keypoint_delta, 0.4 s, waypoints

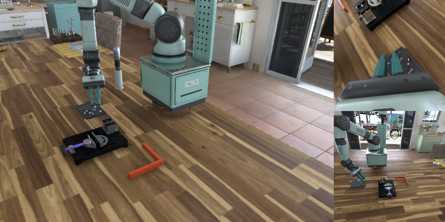R -320 553 1104, 14 77 -63, -99 6 -15, 17. Camera 613, 0 47 88, 100 -1 0

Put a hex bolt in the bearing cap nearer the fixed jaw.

R499509564420480463422475493
